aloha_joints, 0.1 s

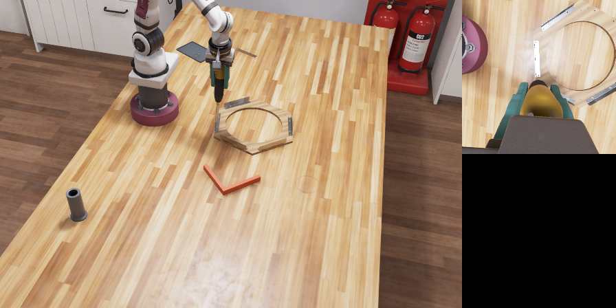R joints 20 3 125 -8 70 -138, 253 -49 201, -6 19 -98, 100 5 -5, 31. Camera 603 -1361 1107, -17 73 -66, 97 25 2
[0.351, 0.051, 2.182, -0.140, 1.223, -2.412, 0.38]

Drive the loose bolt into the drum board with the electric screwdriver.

[0.175, 0.099, 2.151, -0.111, 1.245, -2.600, 0.00]
